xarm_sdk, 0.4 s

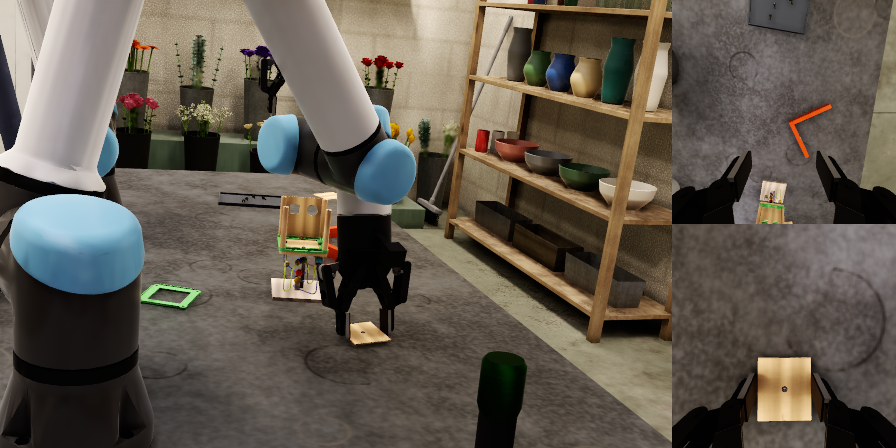R 438 -200 23, 4 -26 -97, -99 -14 0, 57. L 430 281 251, 0 1 -100, 100 -1 0, 69. Camera 67 -1169 439, 30 92 -26, 95 -28 10
right.set_servo_cartesian([437.8, -199.7, 22.8, 180.0, -15.0, -81.9])
right.set_gripper_position(565)
left.set_servo_cartesian([429.9, 281.1, 251.2, 179.9, -0.3, 89.7])
left.set_gripper_position(682)

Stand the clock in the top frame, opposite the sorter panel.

right.set_servo_cartesian([436.9, -199.5, 22.1, 180.0, -15.0, -81.9])
right.set_gripper_position(498)
left.set_servo_cartesian([429.9, 281.0, 251.2, 179.9, -0.3, 89.7])
